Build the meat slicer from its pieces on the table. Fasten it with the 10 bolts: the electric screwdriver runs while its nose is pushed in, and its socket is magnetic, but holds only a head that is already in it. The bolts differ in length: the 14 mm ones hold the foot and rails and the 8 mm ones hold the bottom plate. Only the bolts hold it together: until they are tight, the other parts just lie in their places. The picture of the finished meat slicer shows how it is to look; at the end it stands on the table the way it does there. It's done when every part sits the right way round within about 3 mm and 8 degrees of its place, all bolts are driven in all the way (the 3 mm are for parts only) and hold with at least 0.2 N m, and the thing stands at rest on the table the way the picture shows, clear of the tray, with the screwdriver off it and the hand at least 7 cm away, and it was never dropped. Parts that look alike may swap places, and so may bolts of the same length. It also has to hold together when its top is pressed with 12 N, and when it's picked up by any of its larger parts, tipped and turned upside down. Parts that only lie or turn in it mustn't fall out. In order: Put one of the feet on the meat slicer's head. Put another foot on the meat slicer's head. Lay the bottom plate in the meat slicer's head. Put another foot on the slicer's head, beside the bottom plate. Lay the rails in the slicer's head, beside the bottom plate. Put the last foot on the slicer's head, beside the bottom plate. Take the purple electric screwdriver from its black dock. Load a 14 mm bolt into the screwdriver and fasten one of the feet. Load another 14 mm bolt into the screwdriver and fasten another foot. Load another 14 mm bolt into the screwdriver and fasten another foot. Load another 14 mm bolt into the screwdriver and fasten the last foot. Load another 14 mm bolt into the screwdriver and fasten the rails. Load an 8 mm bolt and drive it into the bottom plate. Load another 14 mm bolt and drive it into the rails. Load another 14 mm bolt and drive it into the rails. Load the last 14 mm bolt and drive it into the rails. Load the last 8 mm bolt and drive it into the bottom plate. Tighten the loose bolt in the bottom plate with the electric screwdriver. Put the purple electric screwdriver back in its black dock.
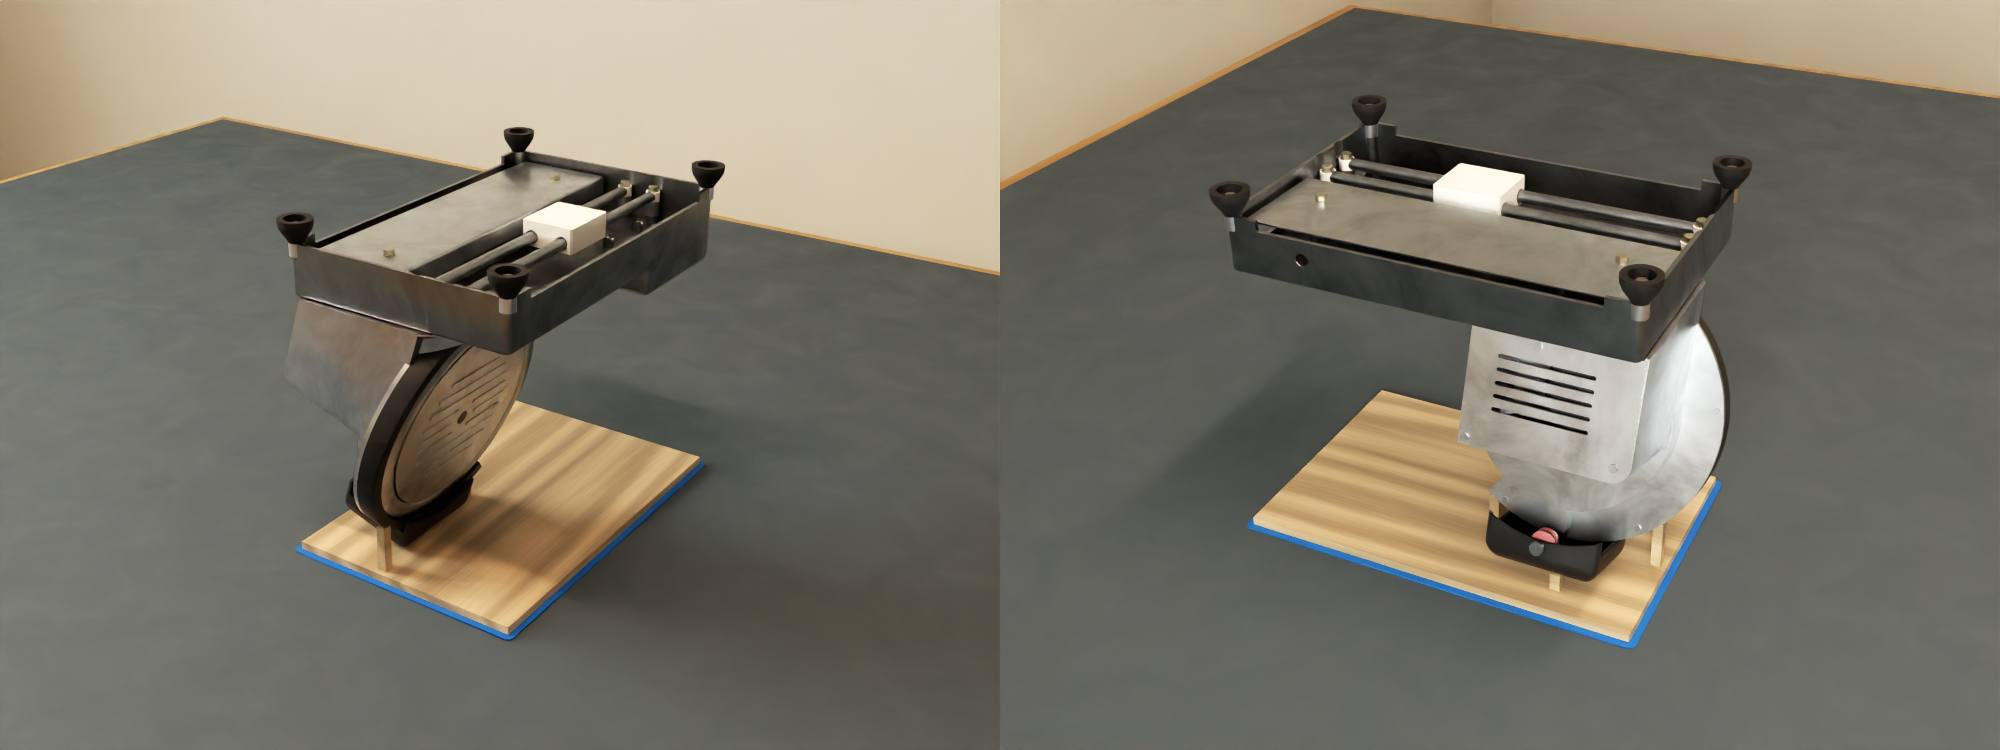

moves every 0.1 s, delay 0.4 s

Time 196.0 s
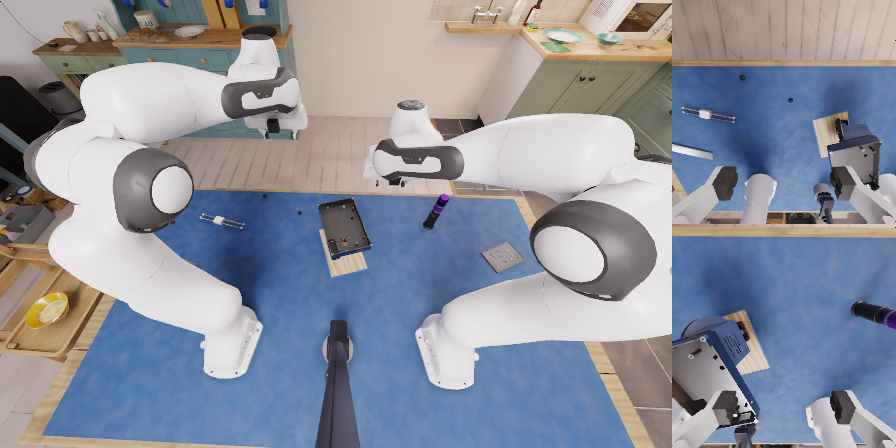C557 R549657395500600500600500496080e590562291 L454634430500600500600500496080e421565315

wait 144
L500500500500500500460
L501507499501499500460
L501518497501497500460
L502533494502494501474
L503544492504492501500
L504551491504491501500
L504553491504491501500
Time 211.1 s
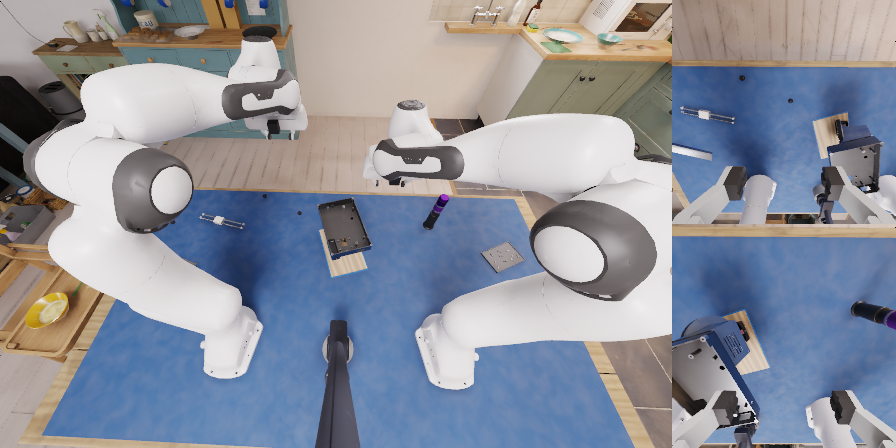C557 R549657395500600500600500496080e590562291 L454636430500600501600500497057e421565315

L504554490504491501500
L504554490505491501500
L504553490505491501500
L504553490505491501500
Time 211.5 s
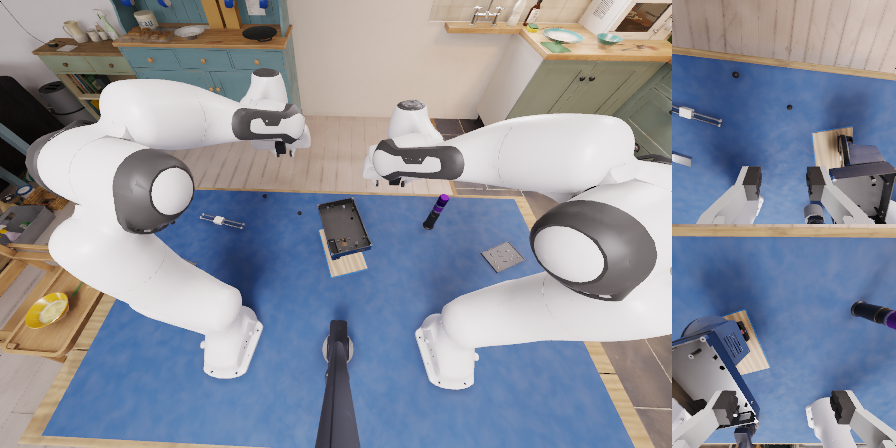C557 R549657395500600500600500496080e590562291 L455654427498600505600501509038e421565315

L503553491505491501500
L503554491504491500500
L504554492504491500500
L504554492504491501500
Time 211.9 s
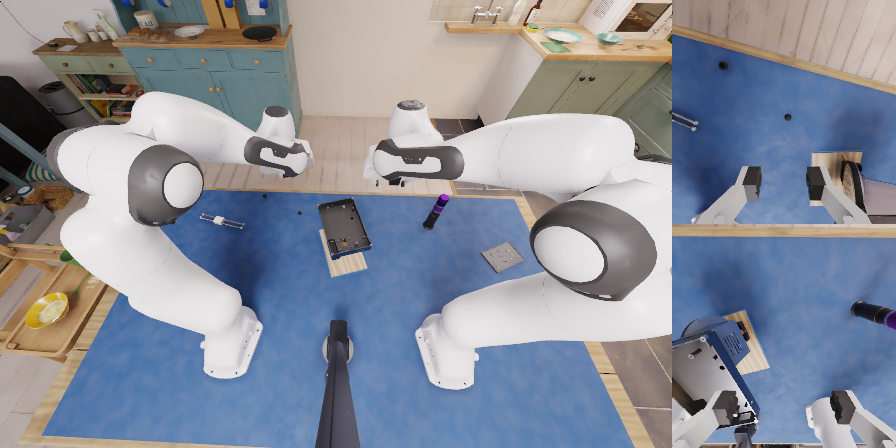C557 R549657395500600500600500496080e590562291 L457676423496599511598502522038e423567320

L502553493504491501500
L502551494504491501500
L501544497504493501500
L501533499
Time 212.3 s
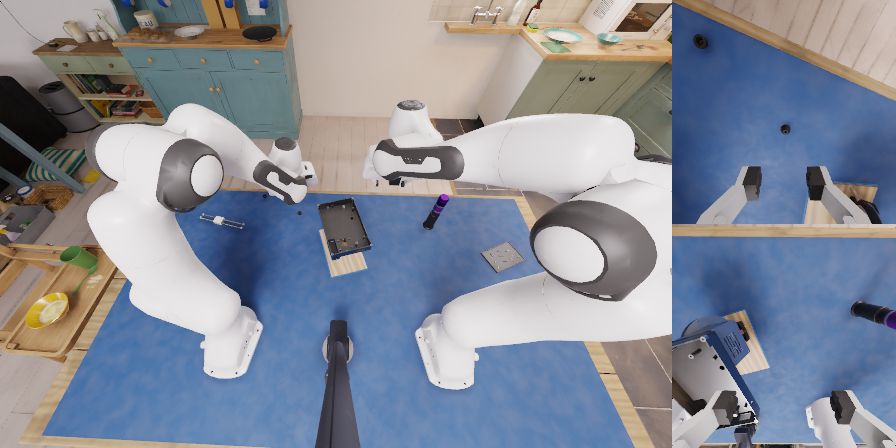C557 R549657395500600500600500496080e590562291 L458698419493599516594501535038e427572330

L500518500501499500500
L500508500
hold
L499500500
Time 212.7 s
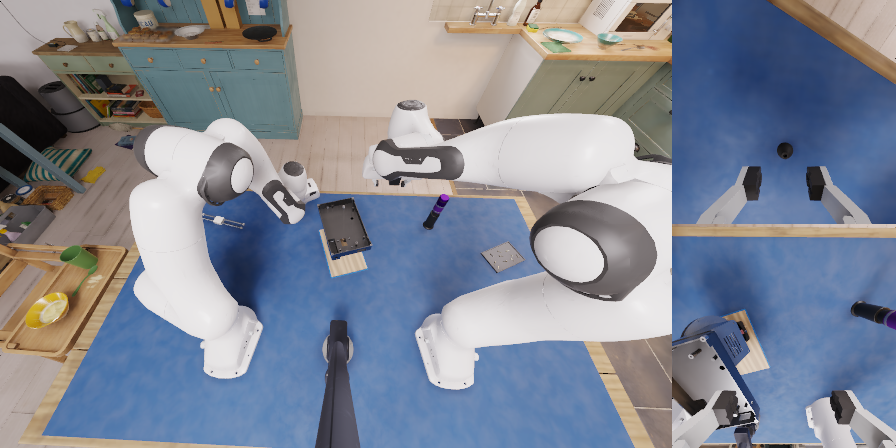C557 R549657395500600500600500496080e590562291 L459718417490598519589500546038e435581341

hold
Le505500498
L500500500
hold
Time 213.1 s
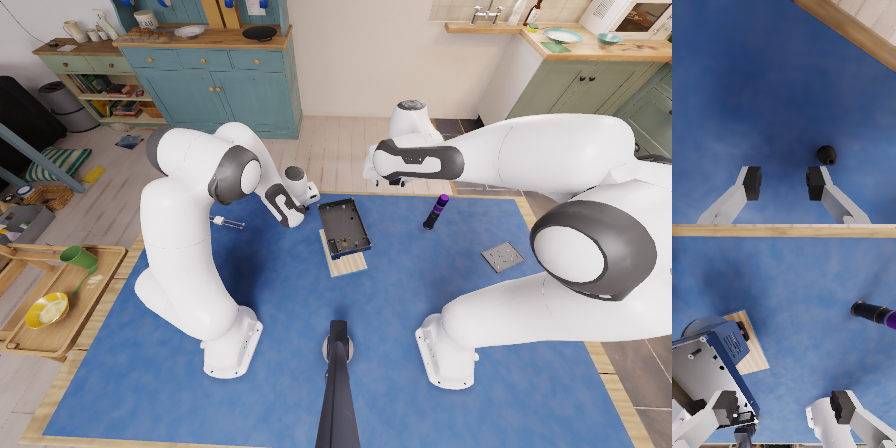C557 R549657395500600500600500496080e590562291 L459721417490598519589500546038e437584344

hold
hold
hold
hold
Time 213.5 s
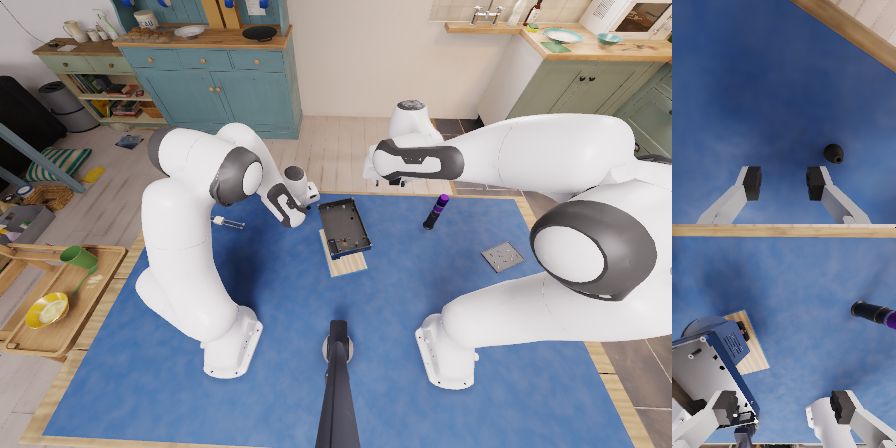C557 R549657395500600500600500496080e590562291 L459721417490598519589500546038e438584343

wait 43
L500498500
L500492500
L500487500501501500500
L501487501500505500500
L504491502500510500500
L507493505500515500500
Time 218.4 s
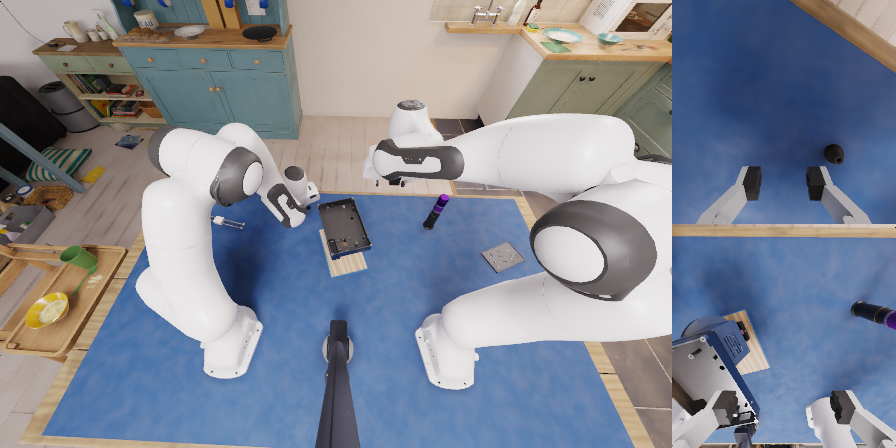C557 R549657395500600500600500496080e590562291 L459721417490598519589500546038e438584343

L509495507500518500500
L511497509500519500500
L512500509500519500500
L512501509500519500500
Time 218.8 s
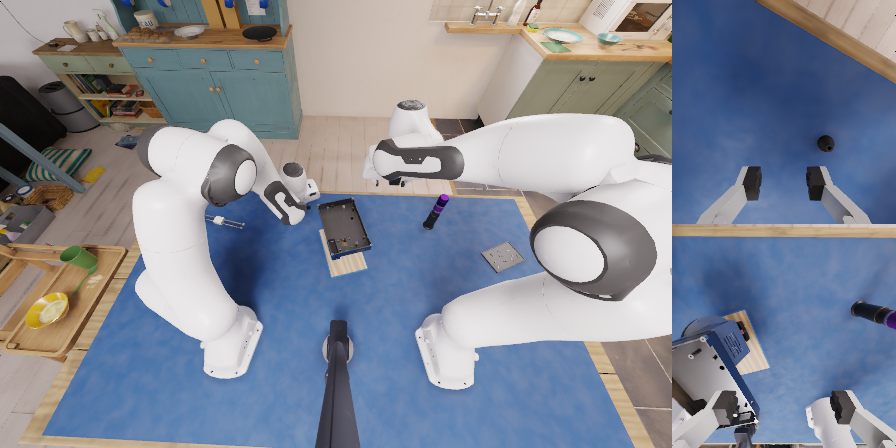C557 R549657395500600500600500496080e590562291 L460716418491597521592500540038e436581341

L511501509500518499500
L511502508500518499500
L511503508500519500500
L509506506500519500500
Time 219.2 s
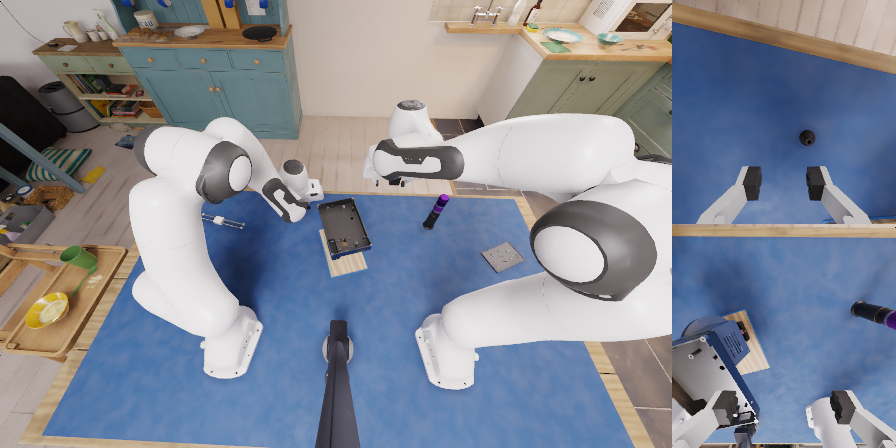C557 R549657395500600500600500496080e590562291 L464715421496597522599501513038e433582343

L507509505500515499500
L503514502500509499500
L502513501500505499500
L500508500
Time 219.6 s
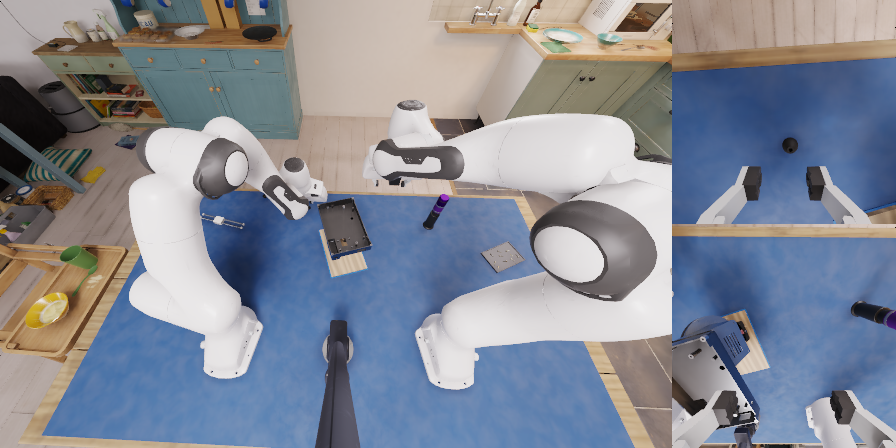C557 R549657395500600500600500496080e590562291 L469715424503597522599501486038e430584347

L500502500501500500500
hold
hold
Le506499498
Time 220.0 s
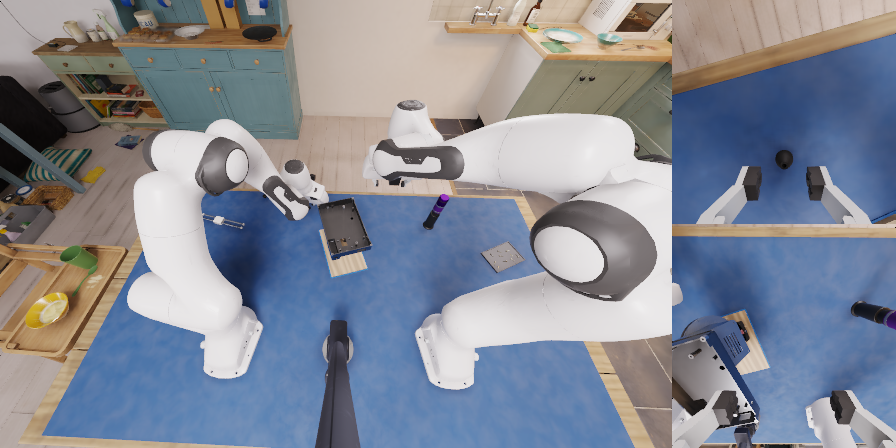C557 R549657395500600500600500496080e590562291 L471720426507597521595500470038e429589351

hold
hold
hold
hold
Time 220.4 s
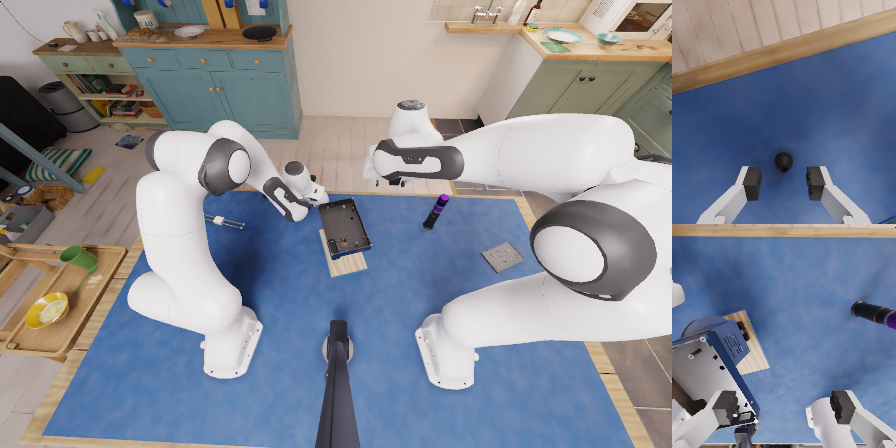C557 R549657395500600500600500496080e590562291 L471721426507597522595500470038e429589351

hold
hold
hold
hold
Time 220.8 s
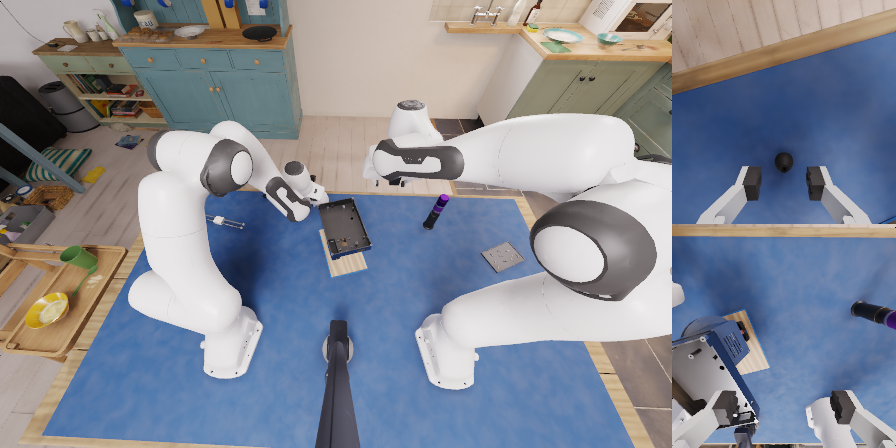C557 R549657395500600500600500496080e590562291 L471721426507597522595500470038e431589351

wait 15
L500505500
L500510500
L500512500
L500508500
L501505500
L500504500
L500502500
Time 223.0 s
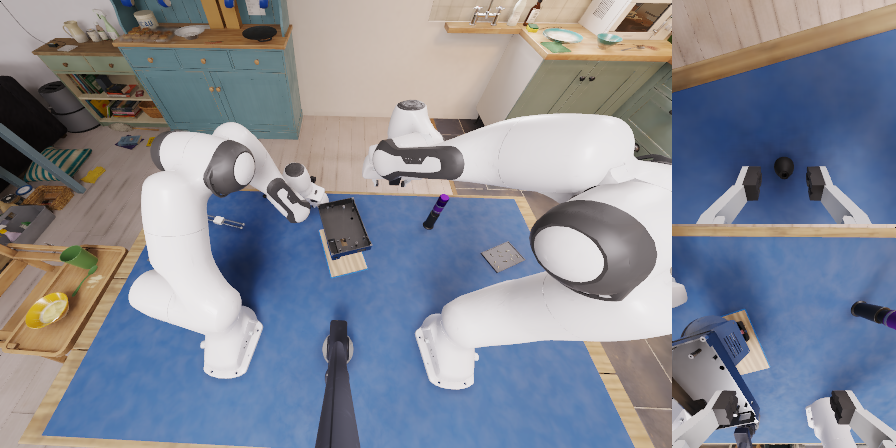C557 R549657395500600500600500496080e590562291 L471723425507597522595500470038e431590352

L500502500
hold
hold
hold
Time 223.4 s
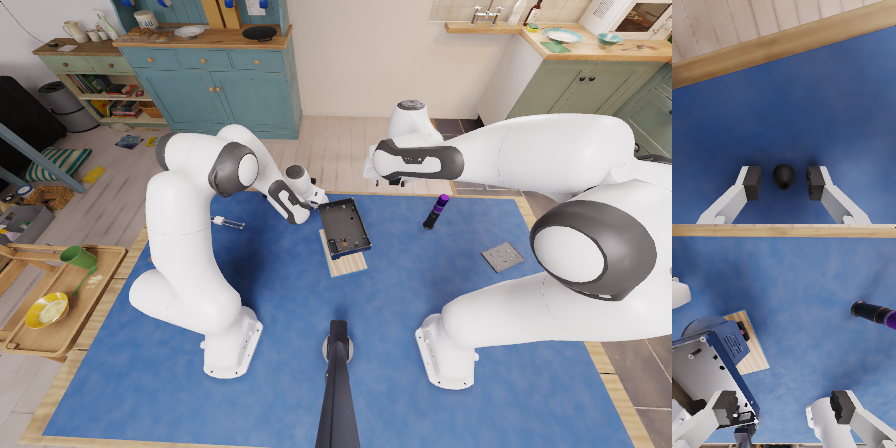C557 R549657395500600500600500496080e590562291 L471726426507597522595500470038e432592353

hold
Le503499498
hold
hold
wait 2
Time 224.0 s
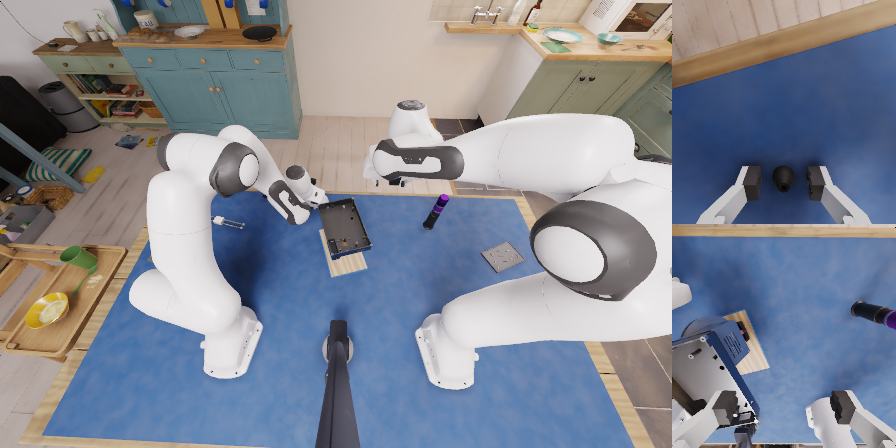C557 R549657395500600500600500496080e590562291 L471726426507597522595500470038e433592353

hold
hold
hold
hold
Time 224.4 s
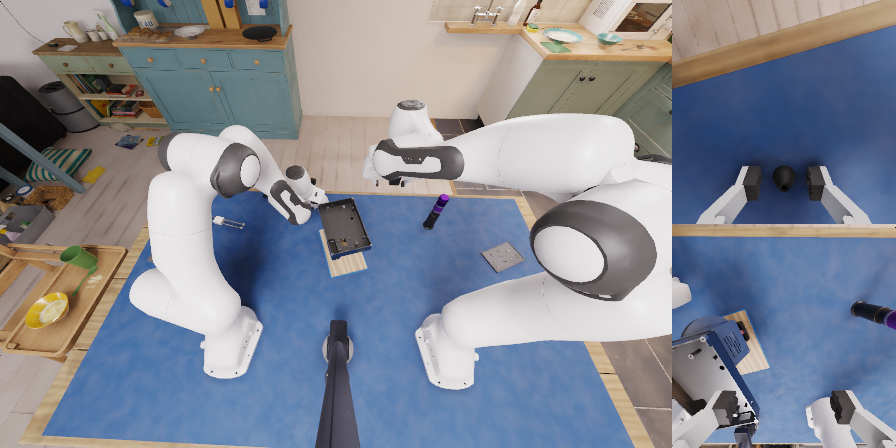C557 R549657395500600500600500496080e590562291 L471726426507597522595500470038e433592353

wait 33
L500500500500500500477
hold
hold
hold
hold
hold
hold
L500500500500500500495
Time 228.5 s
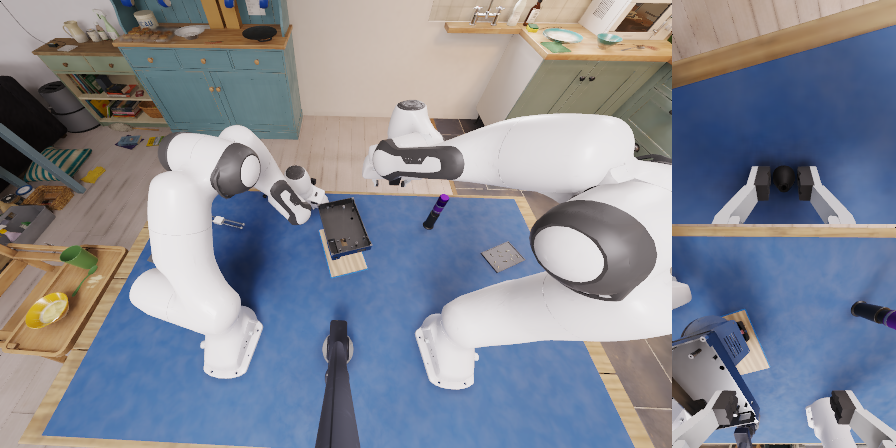C557 R549657395500600500600500496080e590562291 L471726426507597522595500470019e434592353

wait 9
Le503499499
hold
hold
hold
hold
hold
hold
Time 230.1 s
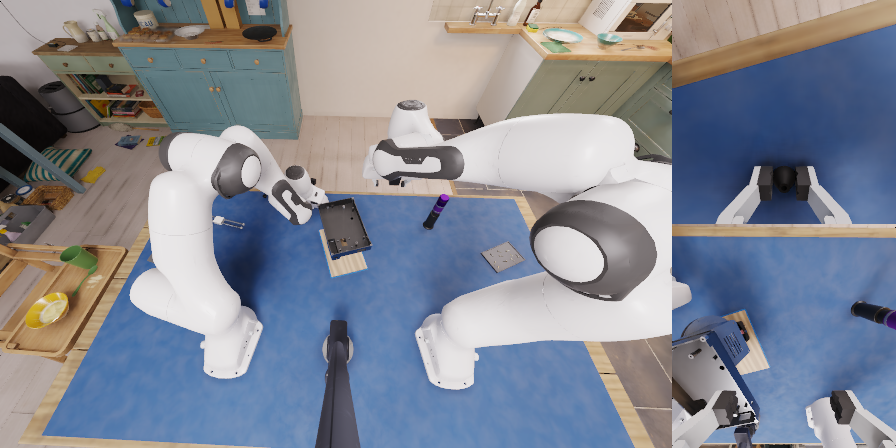C557 R549657395500600500600500496080e590562291 L471726426507597522595500470019e434592353

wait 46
R499500500500500501460 L500498500499499500500
R496499498501498504460 L500490500499498500500
R492499496501497507460 L499481500498496500500
R487498494502496511460 L497473498494491499500
R484498492503494514471 L494470495491487499500
R482497492503493516500 L489469492490484499500
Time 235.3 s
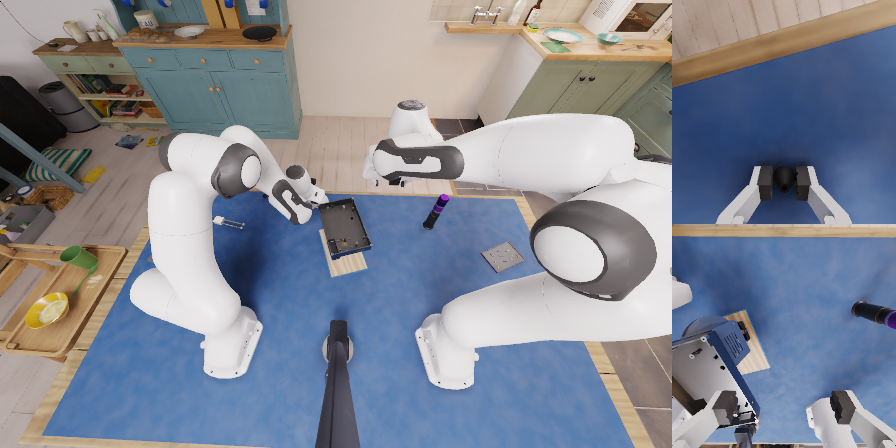C557 R549657395499600500600501496080e590562291 L471725426506597521596500471019e434592353

R482498492503494517500 L485472488489483499500
R482497492503494517500 L482475484488483498500
R482497491503494517500 L485477481488484497500
R483497491503494516500 L490480480488485495500
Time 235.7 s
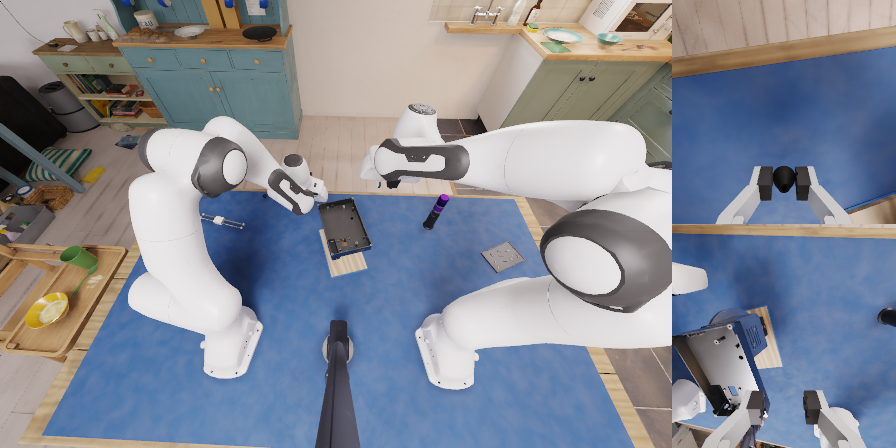C557 R543656392483598503598517505032e592562288 L469714424505599514599497485019e430585348

R483497491503494516500 L496483481487486493500
R482497491503493516500 L501484481487486492500
R482497492502493516500 L504484481487486491500
R482497492502493516500 L507483482488487491500
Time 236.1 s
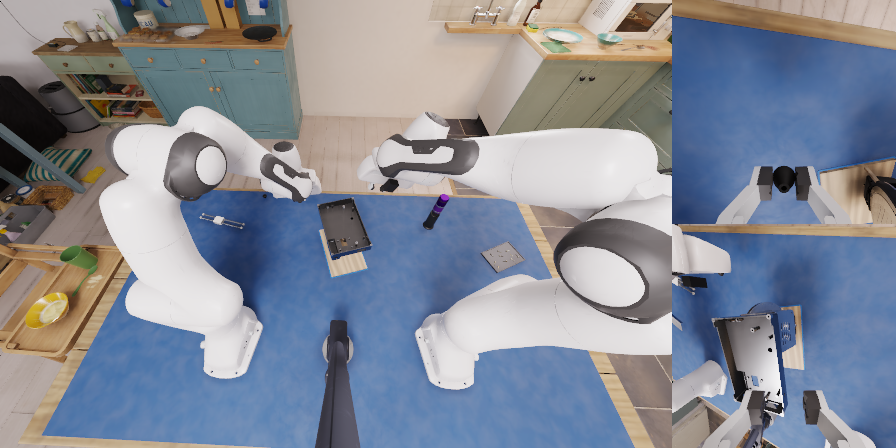C557 R536655389459591504591540514032e594562285 L463704418507600500599493510019e424577339

R483497492503494516500 L508482483488487490500
R482497492503494517500 L512480482488489488500
R482496492503494517500 L514478482488490486500
R482497493502494516500 L516477482488491485500
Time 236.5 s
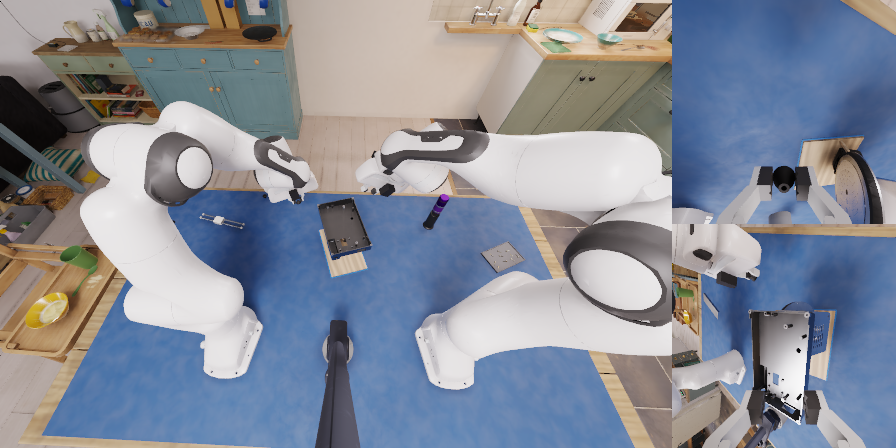C557 R528654385439579502577559525032e596562285 L463698410520597486594485532019e421573333

R482496493502493516500 L517476484489491484500
R482496495503493516500 L518475486489491484500
R482496496503493516500 L519473487489491484500
R481496496502494517500 L521467487491493483500
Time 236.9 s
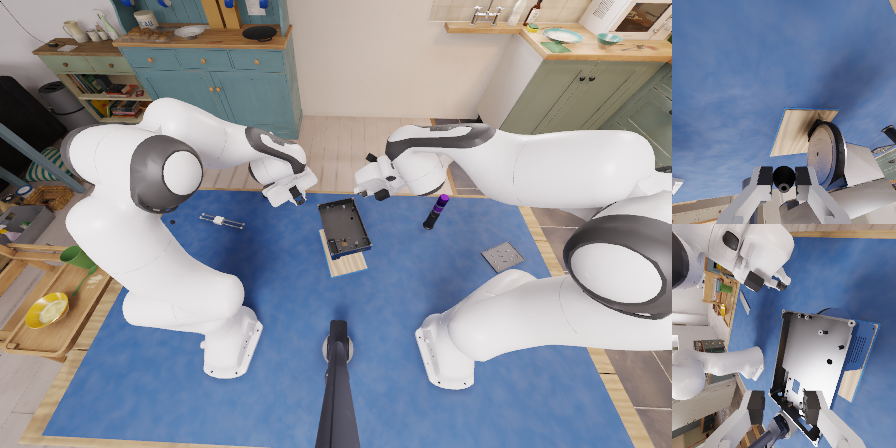C557 R521653382422562499558573534032e597562287 L468689402539589476584477549019e420570327

R482495497502494517500 L524460486492494482500
R482495500503493516500 L526457486493495481500
R482495502503494515500 L526456487493495481500
R482497504502495513500 L525455488493495481500
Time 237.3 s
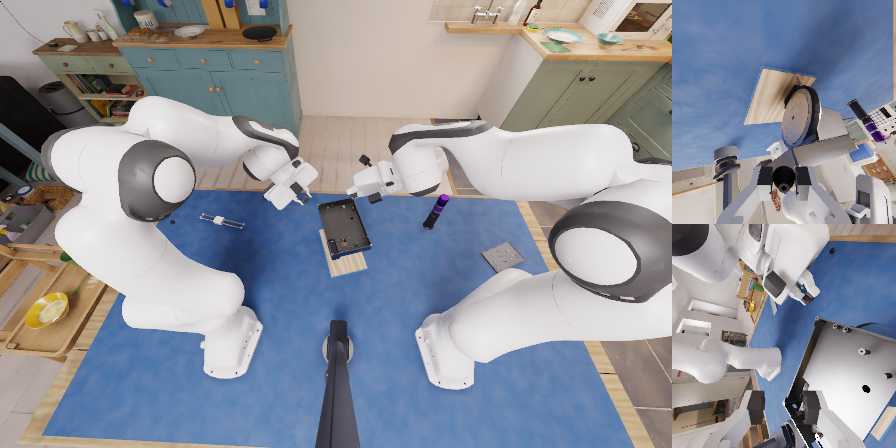C557 R513651380410543493536583542032e595562291 L475679396560574471570468563019e419567322

R483496506501496510500 L524456490494495482500
R483497507 L519465492495496484500
R484497507 L514475494496497488500
R490498504 L507487497
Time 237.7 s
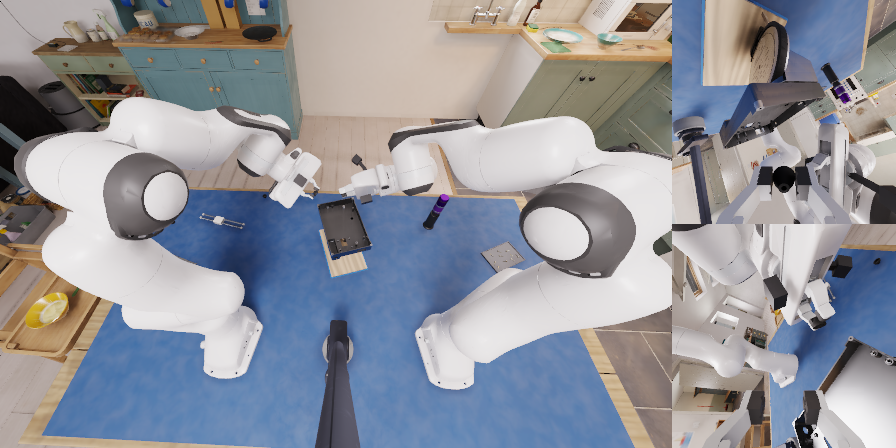C557 R505649380404523486513587548032e590563299 L486661391579553470555458572019e420564312

hold
R500500500 L500499500
hold
hold
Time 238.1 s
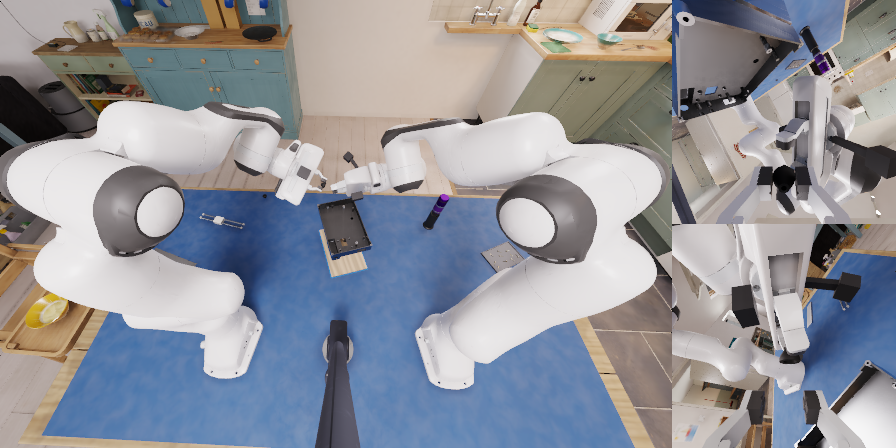C557 R498648382403517483506587549032e585565304 L493648387589535472543453577019e422563306

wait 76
R499500500
R495500502500500501500
R491499504
R490499504
R491498504
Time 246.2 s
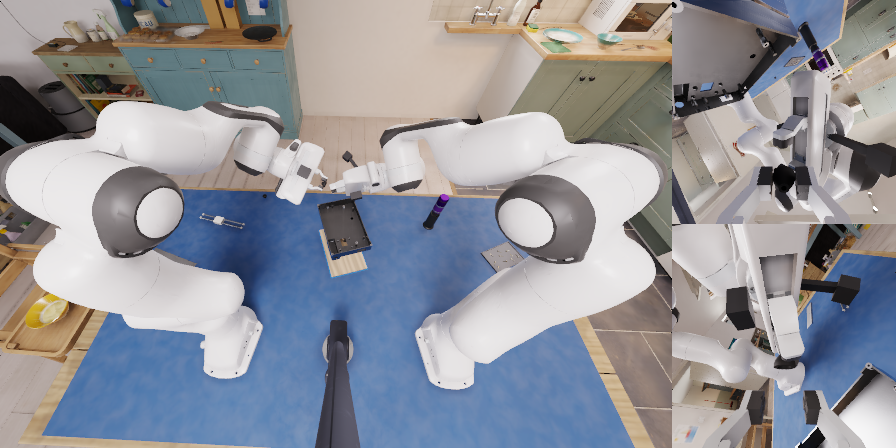C557 R498648383403517483507587549032e585565305 L493647387589535472543453577019e422563305

R494499503
R496500502500501500483
hold
hold
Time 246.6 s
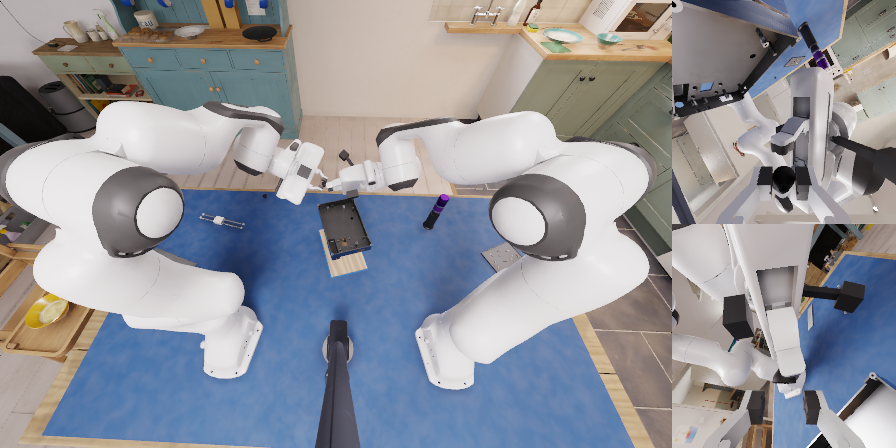C557 R495647384403516483506587549032e583565306 L493647387589535472543453577019e422563305

hold
hold
R500500500500500500495
hold
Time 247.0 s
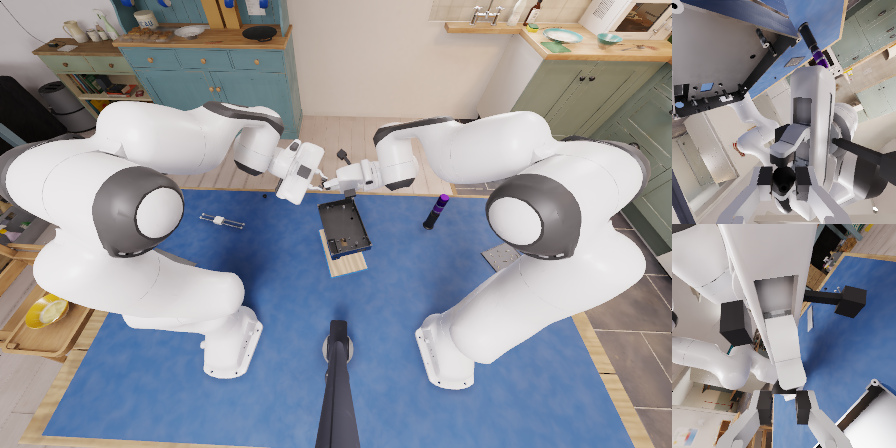C557 R493647385403516484506587549019e582566307 L493647387589535472543453577019e422563305

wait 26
L500500500500500499516
hold
hold
hold
R504500499 L497499501
R511502495 L491496503
R517503492499500498500 L483494506500500501503
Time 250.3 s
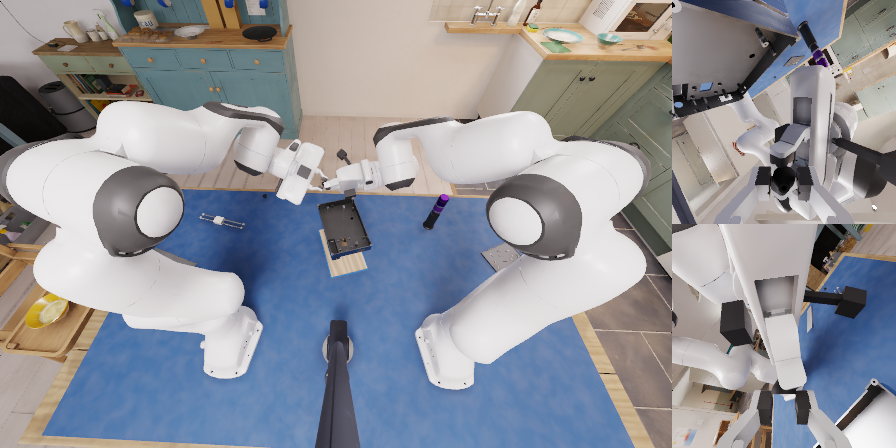C557 R493647385403516484506587549019e582566307 L493648387590534472542453577028e422563305

R517505490497500493500 L477494508501500503500
R515504489495499488500 L473498512502500506500
R512505487493499485500 L468506516503500509500
R510507484493499483500 L465514520503500512500
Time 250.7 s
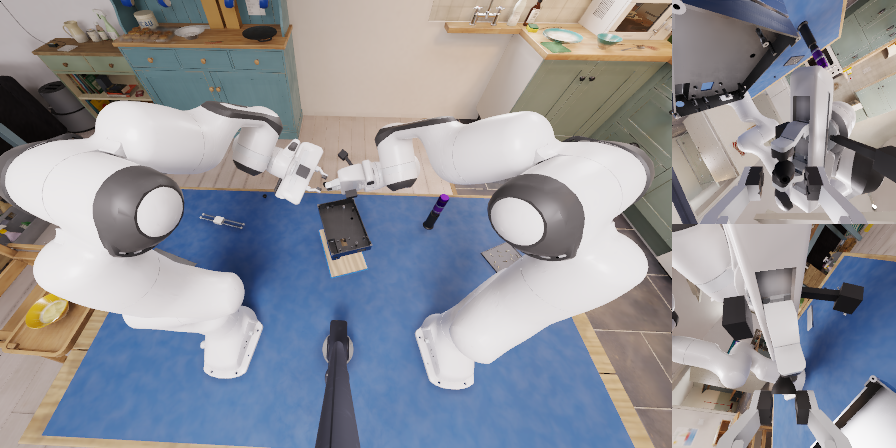C557 R495647384403516484506587549019e583565306 L492647388590534472542453577035e421563305

R507507481493500482500 L465520522503500513500
R504507480493500482500 L468523522504501513500
R502506480493499482500 L468526523504500513500
R500507479493499482500 L469527523504500514500
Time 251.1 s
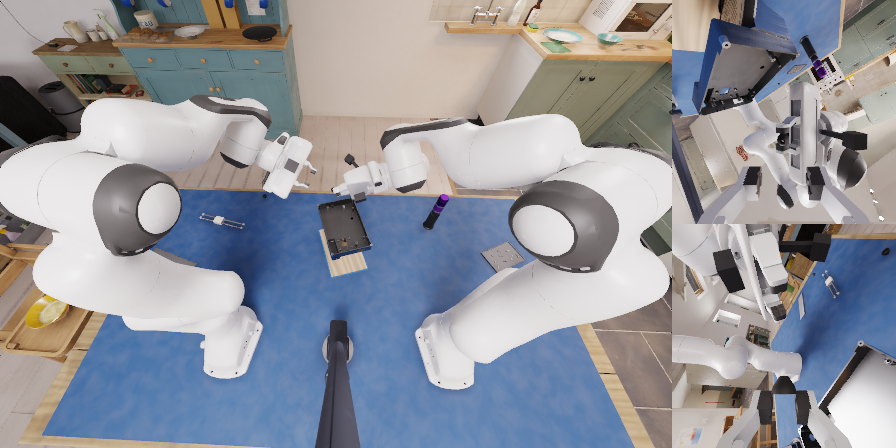C557 R502649379406528482519588543019e588563300 L481646393587542473546454576038e420563305

R499506480493500482500 L470528522505500514500
R498506479492500482500 L472529522505500514500
R497506480492499483500 L472530523505499513500
R496506480493499483500 L472530523504499513500
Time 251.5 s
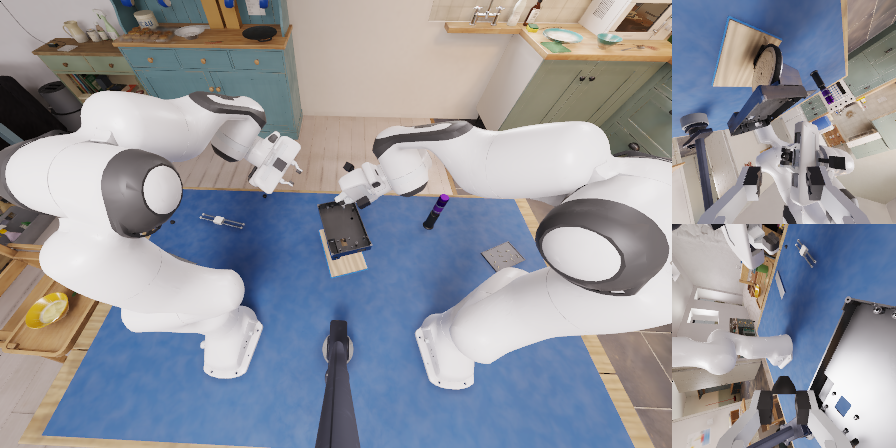C557 R504652371416549478541585533019e592562293 L467655402577558475554460574038e417564312

R496506480493499483500 L472530522504500514500
R496505480493499483500 L472530522505500514500
R496506480492500483500 L473530523505500514500
R496506479492500482500 L472530523505500514500
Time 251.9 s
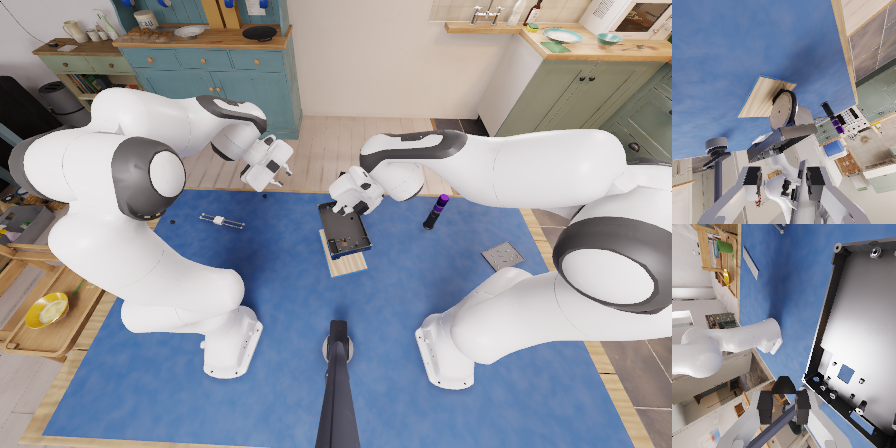C557 R504655363430566472561575524019e593562289 L454667411565573479561466571038e414566320

R497507480492499482500 L473530522505500514500
R497507481492499483500 L472530522505499513500
R497509481492499483500 L473531522505499513500
R497510481492500483500 L474532521505500514500
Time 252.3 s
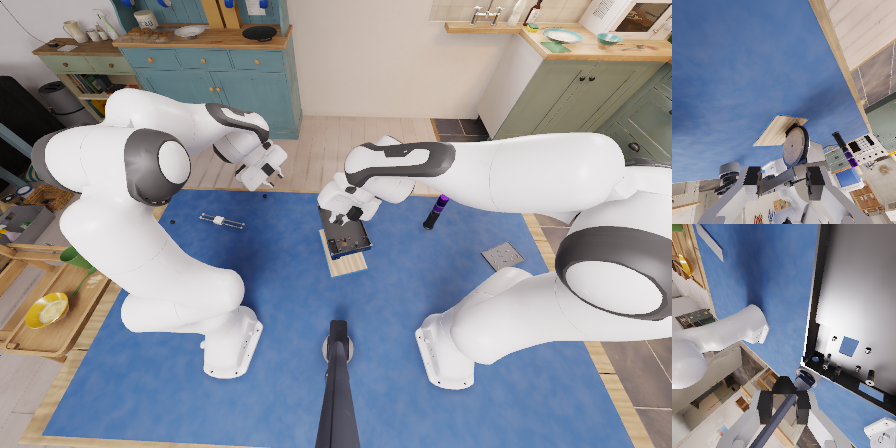C557 R502657355448578464578560517019e591562288 L442679421550585484567474570038e412570329

R497511482492500483500 L474533521505500514500
R497512484492500483500 L475534520505500514500
R497515486492499483500 L477536519505500514500
R498516488493499484500 L481537516505500513500
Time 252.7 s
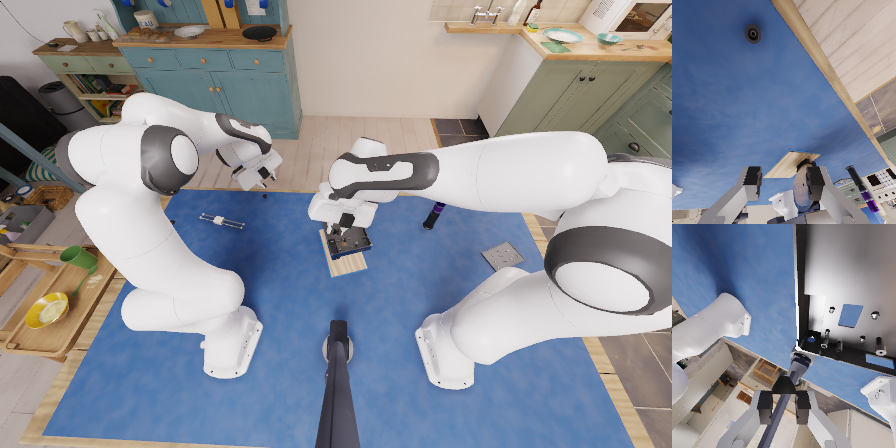C557 R501661347469584455591539511019e588562290 L430692430533594489571483569038e410576338

R500516493493500485500 L484537512504500512500
R500515496494500488500 L489534508504500510500
R500516498496500493500 L496527504503500507500
R500514499 L500518501
